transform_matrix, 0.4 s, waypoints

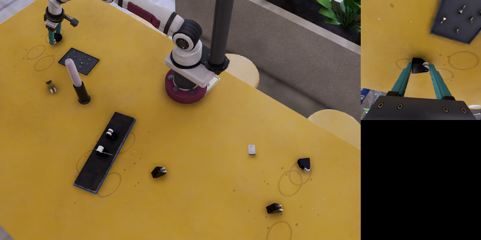R 161 -601 790, 12 -31 -94, 94 34 0, 46. Camera 673 495 1875, -41 -32 -85, -62 79 0
matrix: -0.319 0.941 0.115 0.161 0.887 0.339 -0.313 -0.601 -0.333 0.003 -0.943 0.790; gripper: 0.046

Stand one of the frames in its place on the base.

matrix: 0.082 0.996 -0.037 0.116 0.968 -0.089 -0.236 -0.548 -0.238 -0.017 -0.971 0.812; gripper: 0.036
